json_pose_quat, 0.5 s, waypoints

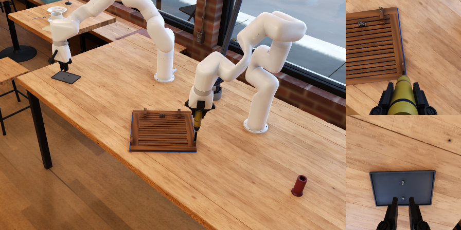R 502 -725 78, -3 -1 -100, 30 -95 0, 19. L 415 210 207, -19 -16 -97, -61 79 -1, 33. Camera 1456 942 1137, -61 -52 -60, -68 73 6
{"right": {"position": [0.502, -0.725, 0.078], "rotation": [0.003, 0.988, 0.153, -0.015], "gripper": 0.019}, "left": {"position": [0.415, 0.210, 0.207], "rotation": [0.117, 0.322, -0.938, 0.047], "gripper": 0.033}}

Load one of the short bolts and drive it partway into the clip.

{"right": {"position": [0.501, -0.726, 0.048], "rotation": [0.002, 0.988, 0.153, -0.016], "gripper": 0.020}, "left": {"position": [0.414, 0.211, 0.202], "rotation": [0.116, 0.322, -0.938, 0.046], "gripper": 0.000}}
